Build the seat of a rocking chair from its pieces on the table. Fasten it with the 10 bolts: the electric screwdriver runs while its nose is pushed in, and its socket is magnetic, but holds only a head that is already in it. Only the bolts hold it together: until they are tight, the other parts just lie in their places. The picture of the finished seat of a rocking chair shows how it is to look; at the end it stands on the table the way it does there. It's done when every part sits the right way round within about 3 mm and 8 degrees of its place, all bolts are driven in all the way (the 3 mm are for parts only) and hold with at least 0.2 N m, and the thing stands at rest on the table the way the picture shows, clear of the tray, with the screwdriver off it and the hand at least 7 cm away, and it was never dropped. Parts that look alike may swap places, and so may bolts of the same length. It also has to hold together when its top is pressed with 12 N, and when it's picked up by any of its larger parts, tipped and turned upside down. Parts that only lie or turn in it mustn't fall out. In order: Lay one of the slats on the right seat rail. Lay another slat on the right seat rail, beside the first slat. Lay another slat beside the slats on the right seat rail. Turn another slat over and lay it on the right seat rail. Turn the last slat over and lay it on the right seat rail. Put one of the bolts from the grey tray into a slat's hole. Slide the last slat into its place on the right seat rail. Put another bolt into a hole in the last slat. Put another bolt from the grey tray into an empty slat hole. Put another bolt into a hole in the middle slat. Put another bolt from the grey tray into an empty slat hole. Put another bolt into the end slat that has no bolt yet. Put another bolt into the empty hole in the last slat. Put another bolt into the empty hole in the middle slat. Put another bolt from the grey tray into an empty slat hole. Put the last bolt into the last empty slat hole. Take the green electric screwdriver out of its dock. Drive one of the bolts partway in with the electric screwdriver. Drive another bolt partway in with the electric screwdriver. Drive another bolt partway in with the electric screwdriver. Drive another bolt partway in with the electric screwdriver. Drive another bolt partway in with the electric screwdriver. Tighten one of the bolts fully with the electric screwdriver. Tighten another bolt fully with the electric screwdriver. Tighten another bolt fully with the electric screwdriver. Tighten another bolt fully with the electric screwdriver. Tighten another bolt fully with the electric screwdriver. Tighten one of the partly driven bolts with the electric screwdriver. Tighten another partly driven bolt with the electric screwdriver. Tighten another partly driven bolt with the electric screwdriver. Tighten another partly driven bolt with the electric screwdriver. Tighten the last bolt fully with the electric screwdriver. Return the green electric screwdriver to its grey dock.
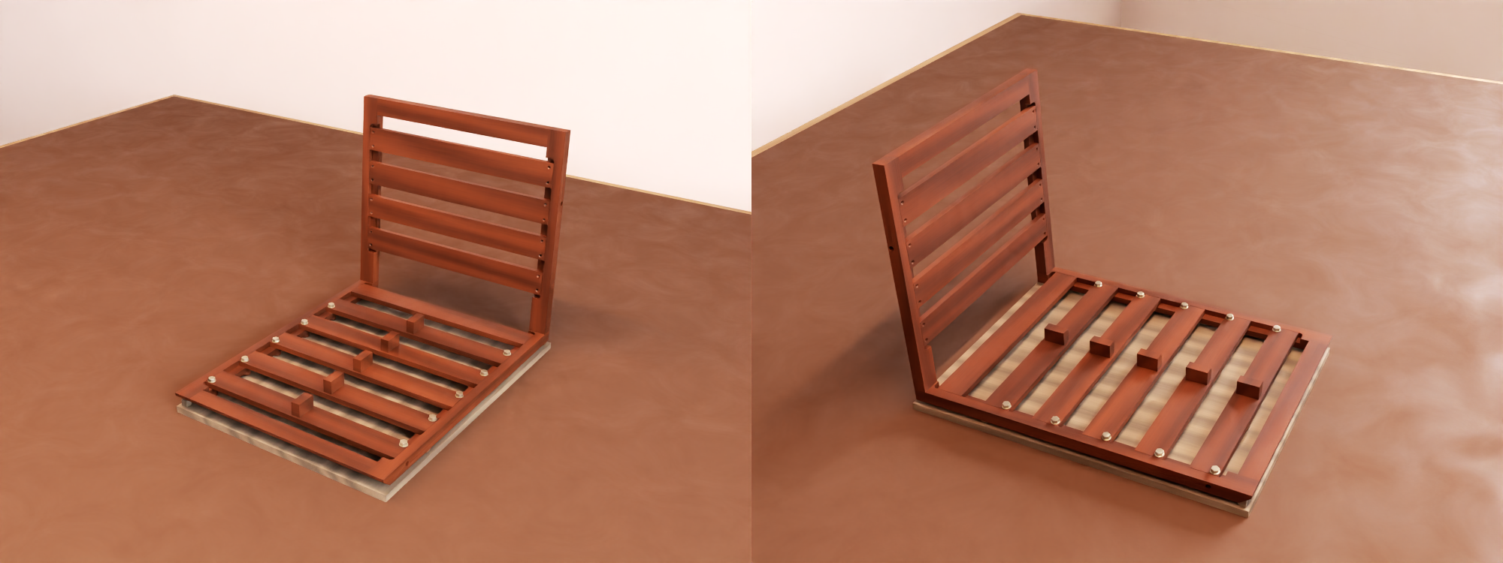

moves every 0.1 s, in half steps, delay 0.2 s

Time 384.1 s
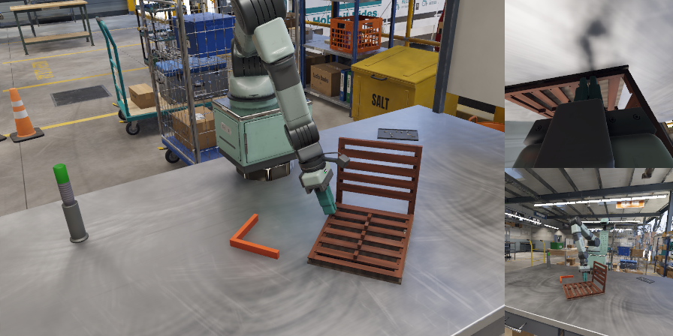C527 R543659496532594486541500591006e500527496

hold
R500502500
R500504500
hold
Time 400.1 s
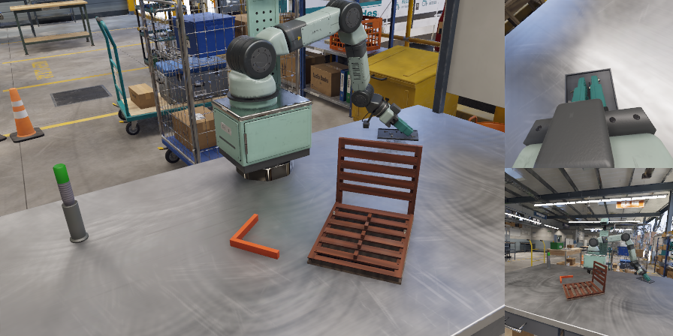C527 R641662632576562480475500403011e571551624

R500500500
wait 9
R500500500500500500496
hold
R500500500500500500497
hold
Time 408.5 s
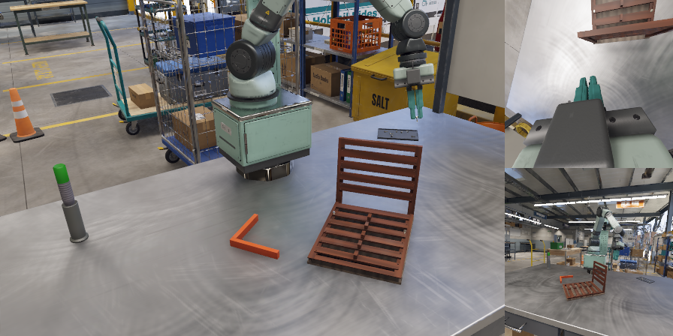C527 R599603514507595470408517534006e537493551

R411506444513548494500
R408514447513552492500
R414524455511552491500
R412536461510554489500
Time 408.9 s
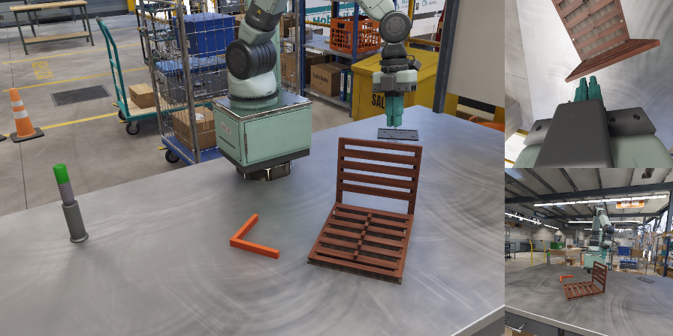C527 R579603501501598479427515566006e527490546

R413548470511556487500
R419558478509556484500
R424568482509554484500
R433576485508552482500
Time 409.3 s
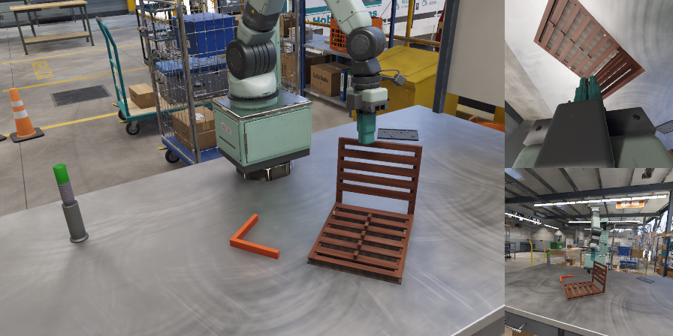C527 R560610493503599487461514591006e521491540

R441580487508550482500
R451586490508548482500
R459590491506544483500
R466588493505538485500
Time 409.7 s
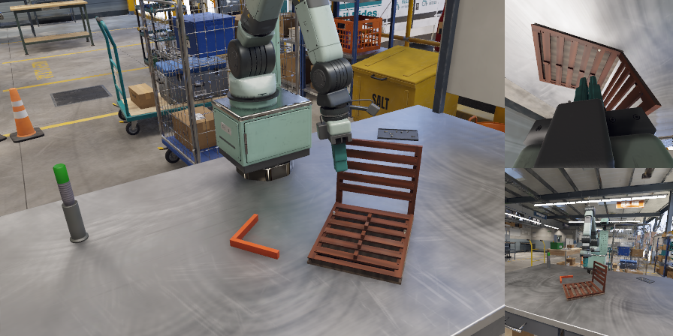C527 R545627489512599491502509600006e516497526

R476582496505532485500
R484572497504524489500
R490558497502518492500
R494544498502512494500
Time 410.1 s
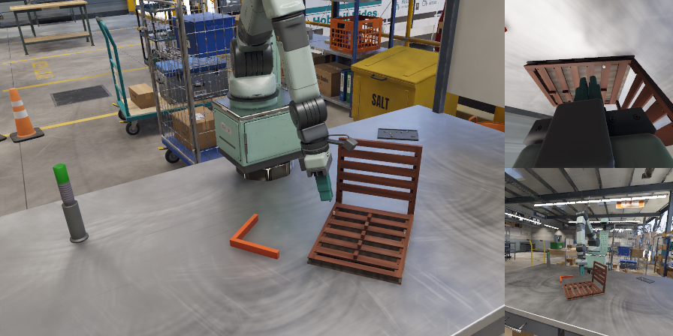C527 R538646488521597490532503595006e506511508

R498528499
R500516500
hold
hold
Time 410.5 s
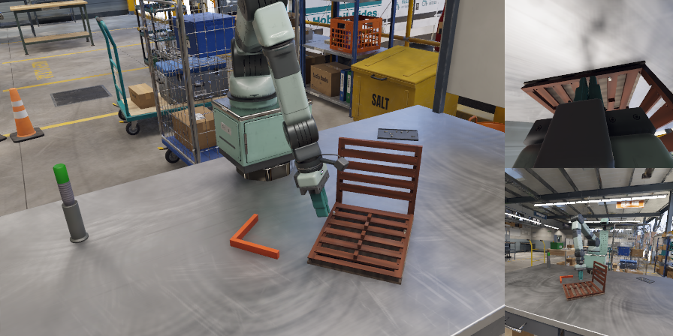C527 R537656487524596490541500591006e502520500

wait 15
R502500501
R504502499
R508502496
R508502494
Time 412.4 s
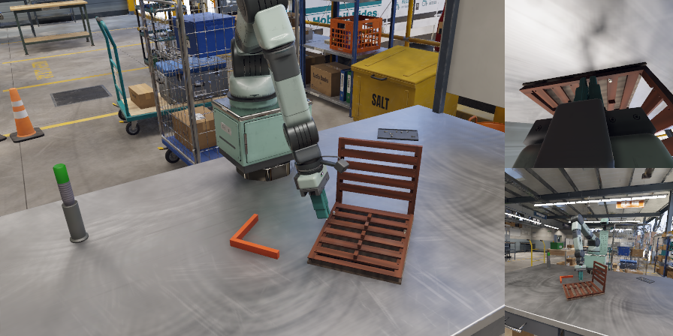C527 R537656487524596490541500591006e502521499

R506502496
R505504497
hold
R501502498
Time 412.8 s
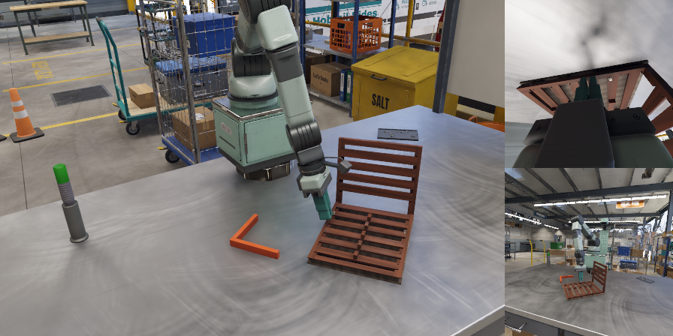C527 R538657487524596490540500591006e503522499

R500504500
hold
R500502500
R500502500
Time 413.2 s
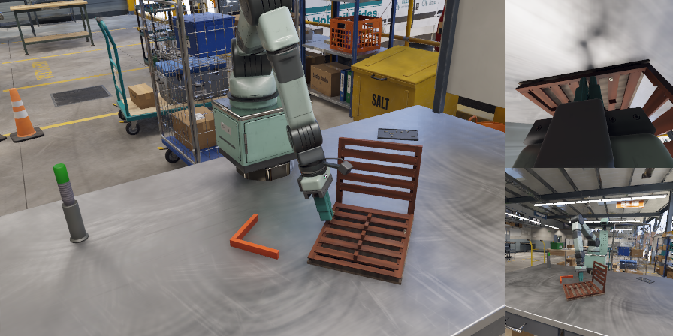C527 R539658486524596489541500591006e504522499

R498502499
hold
hold
hold
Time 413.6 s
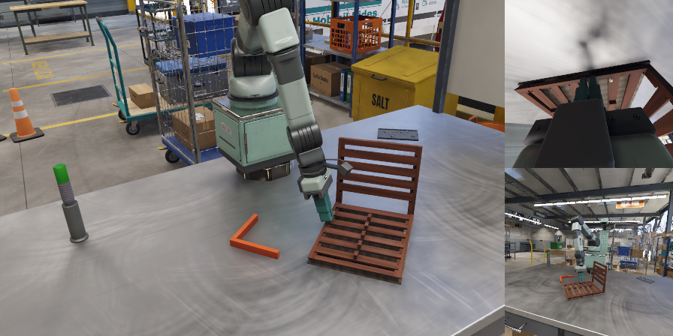C527 R539658486524596490541500591006e504523499

R503502499
R502502501
hold
R501500503
R501500503
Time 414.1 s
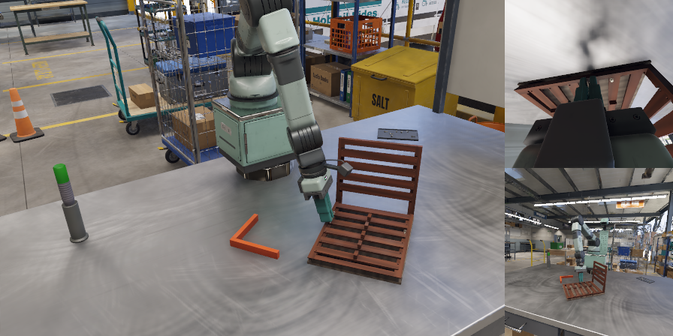C527 R539658486524596490541500591006e504523498

R499500502
R498500499
R499500497
R499500497499500497500e494502498
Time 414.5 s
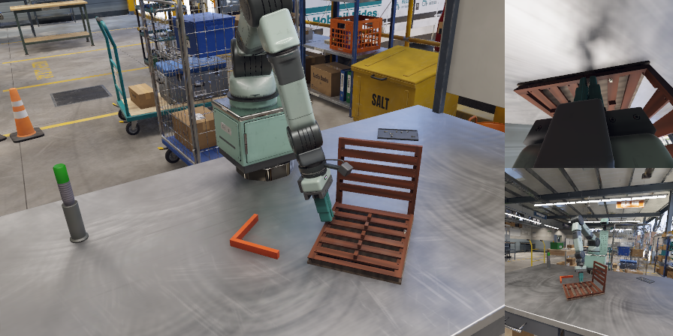C527 R539658487524596490541500591006e504523498

R499500497497500495500
R500500500497500495500
R502502501497500495500
R500502500
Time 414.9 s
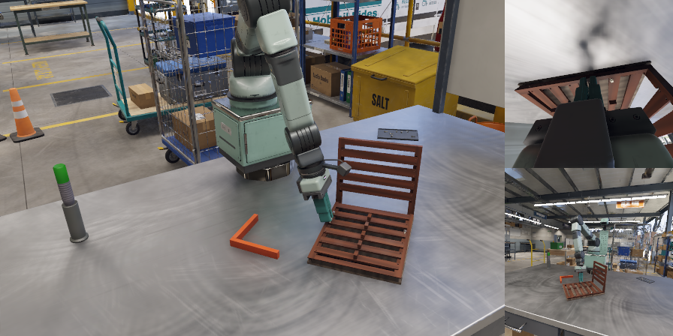C527 R538658486526596489541500591006e502524498

R498502499499500496500
hold
R500502500
hold
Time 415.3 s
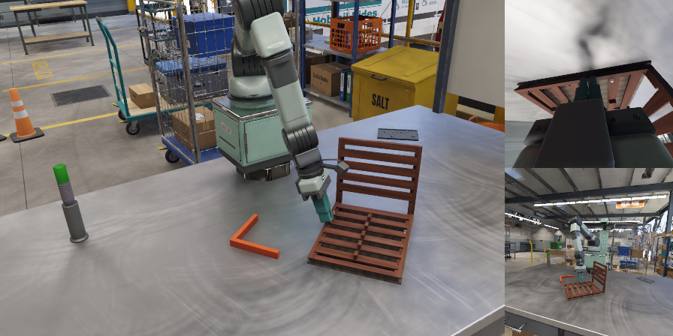C527 R539659486529595487540500591006e499525497

R500504500
hold
R500502500
R500502500
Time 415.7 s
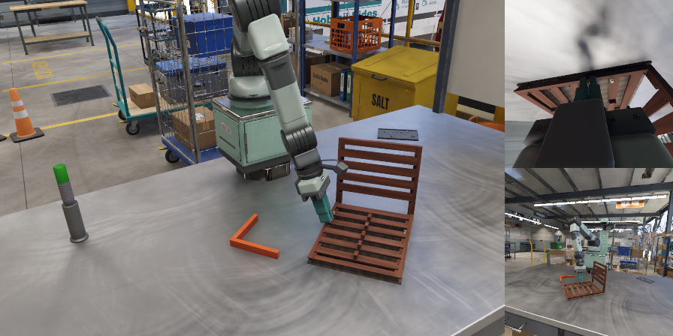C527 R539659486530595487541499591006e498525497

R500504500
hold
R501500498
hold
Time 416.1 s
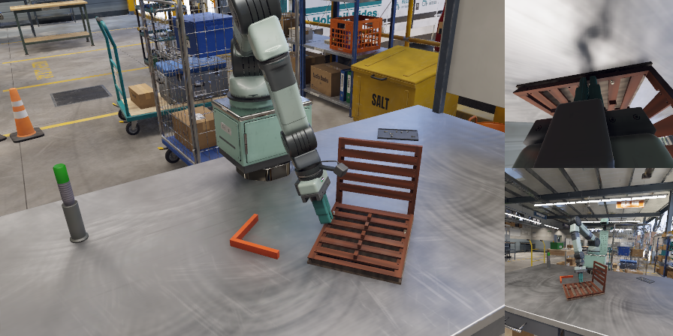C527 R539660486530595487541499591006e498526496

hold
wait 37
R500500500500500500505
hold
hold
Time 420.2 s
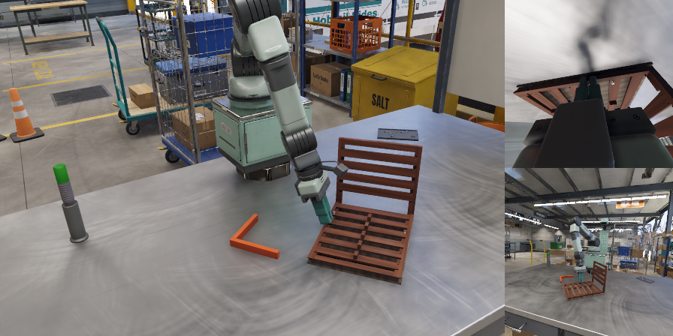C527 R538660486529595488541500591006e498526496

hold
R500500500
R500492500
R502480501
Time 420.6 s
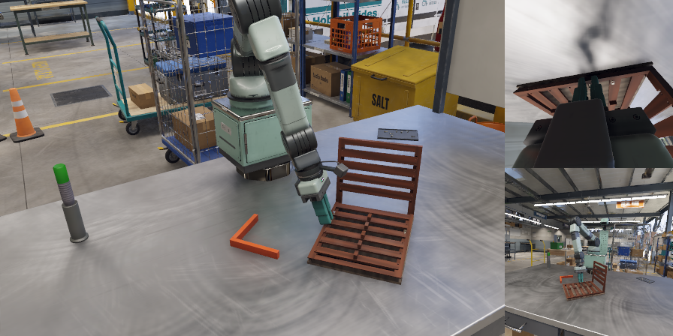C527 R539660486529595487541500591011e498526496

R504460499496496501500
R506442500491492501500
R511424499487482502500
R520410498480470502500
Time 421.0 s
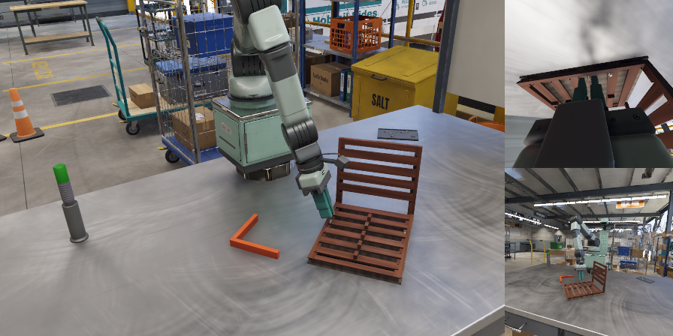C527 R539653486529595486539502592011e498521499

R530402499473462504500
R539402502469458505500
R549408503468456507500
R558410504466452508500
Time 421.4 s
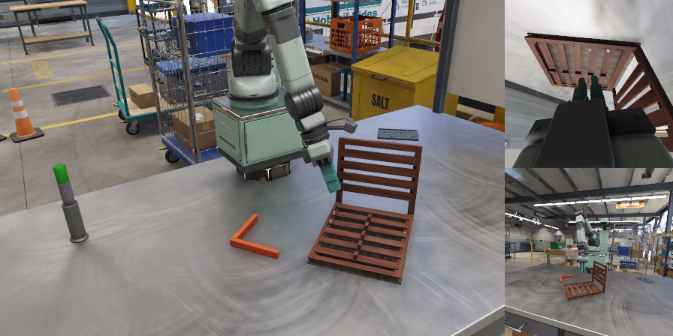C527 R544634486532592477516519597011e501505512

R563418508466448508500
R567428513467448510500
R577434521467446510500
R586442528469446511500
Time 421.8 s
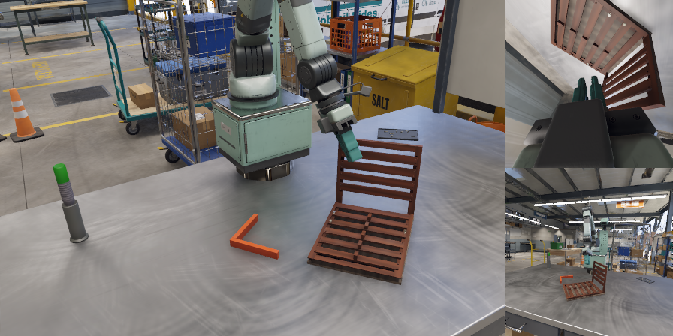C527 R557615487537587467479543588011e506492530

R590454533471448512500
R592464540472448510500
R590478548476450509500
R586486551478452510500e547502536
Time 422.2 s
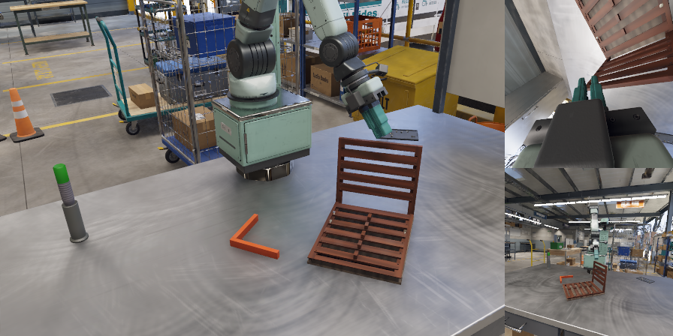C527 R576603494544582464444557560011e515487544

R584496559480454510500
R586504566480456510500
R585510570482456511500
R580510566484458510500
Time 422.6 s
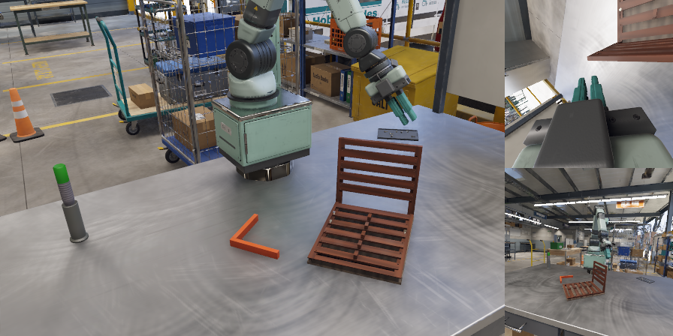C527 R595601506550580467423559525011e524487552

R574516570484458510500
R566522574484460510500
R561526577485462508500
R560528580485462508500
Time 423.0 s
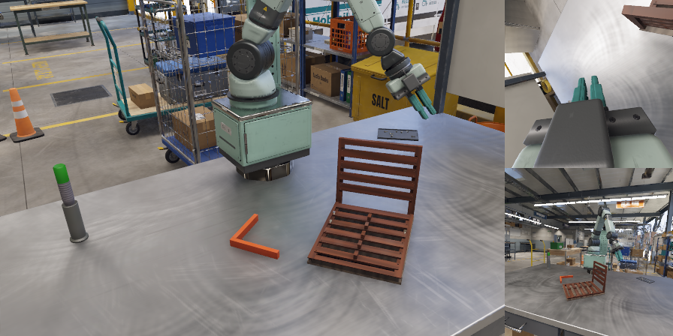C527 R612604522554580474416553491011e536491559

R558532582487462508500
R555534583487462508500
R550536586487464508500
R544538584487466508500
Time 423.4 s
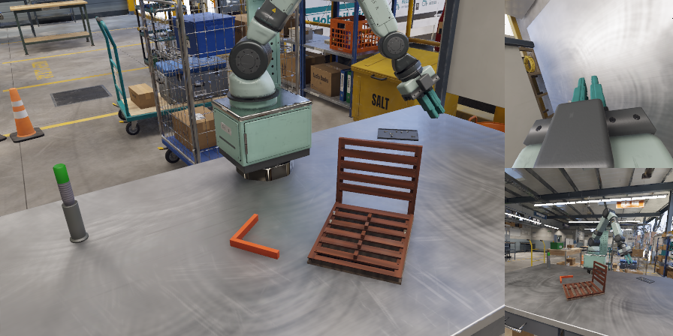C527 R625611539555581481420546462011e547496567

R541540587487464506500
R538540590486464506500
R536542591486466506500
R532544590487466506500
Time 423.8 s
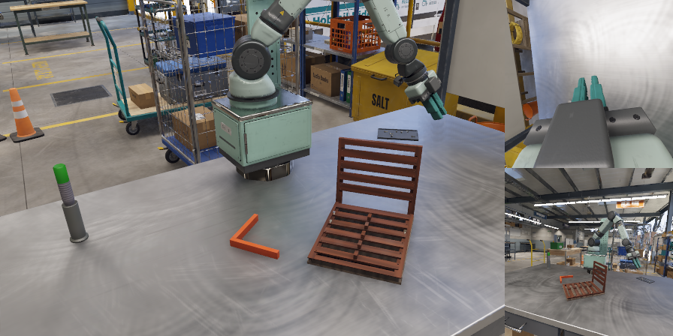C527 R634619558555583488431536437011e556503576

R527546591487466508500
R525546592487466506500
R521546591487468506500
R517548592487468506500
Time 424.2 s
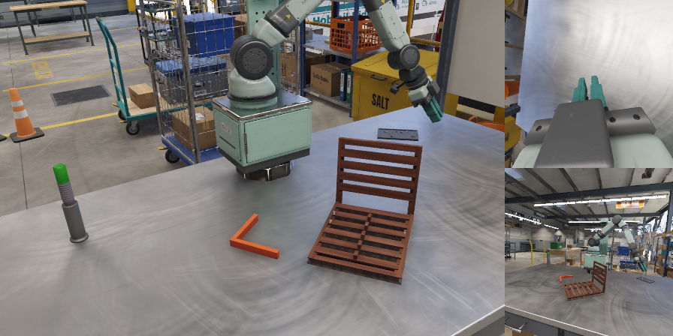C527 R641629578552585493449525418011e563511588

R513548595488466505500
R510544592488468505500
R506544592488468505500
R504544592488468505500
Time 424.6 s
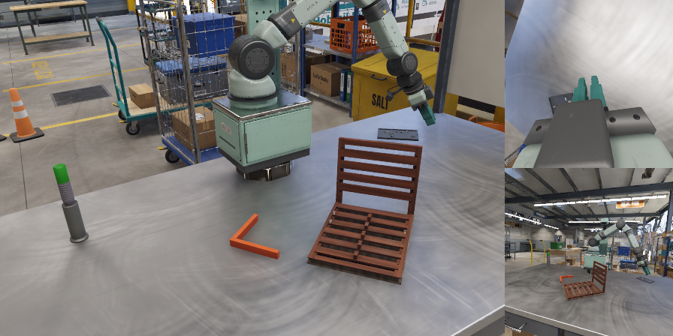C527 R645639598550587497470514406011e568521599

R502544585488470505500
R499540573491476503500
R497536560492480504500
R496534551493482502500
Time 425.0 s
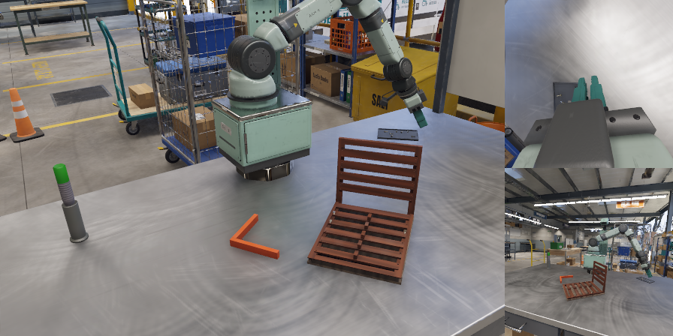C527 R645649617547588500492505400011e570530610

R495528534496488501500
R497520522497494501500
R499512508
R499504504500498500500
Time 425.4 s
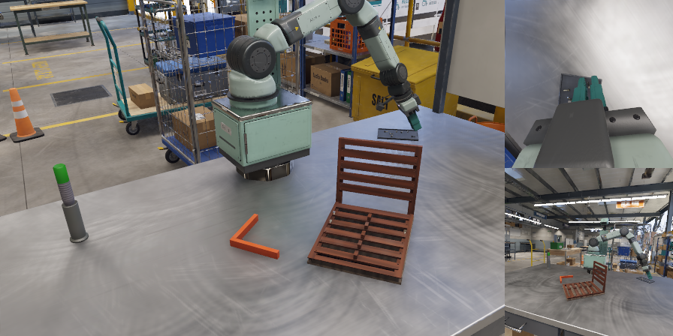C527 R644656627545589501503500400011e570537616

R500500500
hold
hold
hold
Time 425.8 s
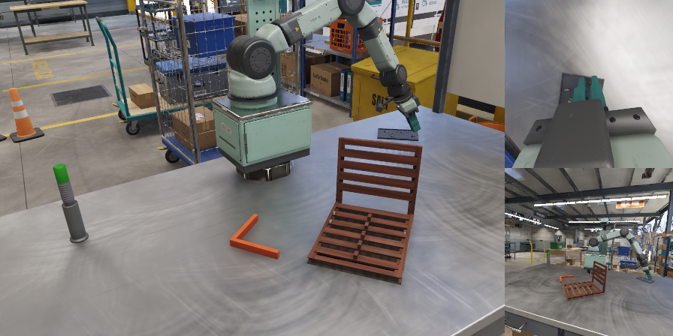C527 R644657628545589501504500400011e570539617

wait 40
Re494502511
hold
hold
hold
R500500500501500496500
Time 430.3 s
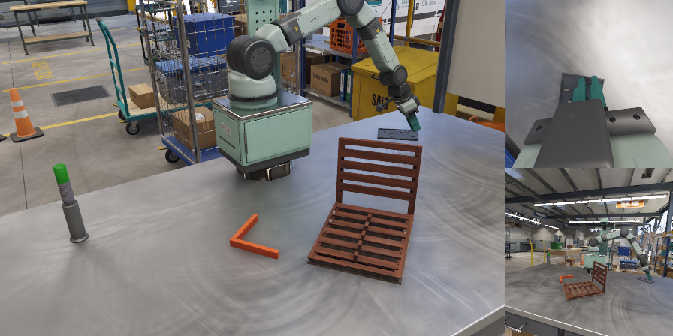C527 R644657628545589502504500400011e570539618

R500502500501500490500
R500504500499500485500e486508529
R497506501500500479500
R498504499500502475500
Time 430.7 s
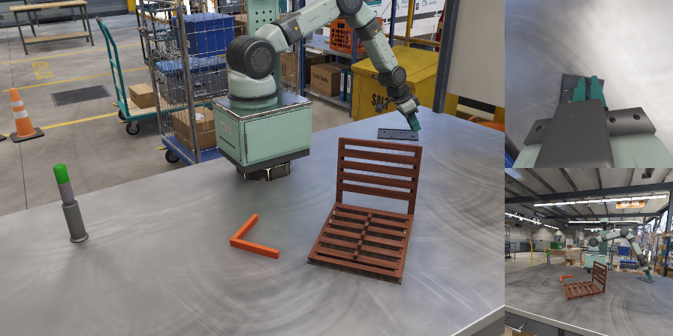C527 R644657628548588502504500400011e569539620

R498506499500502475500
R497506501502500475500
R498506499502498475500
R498506499500500475500
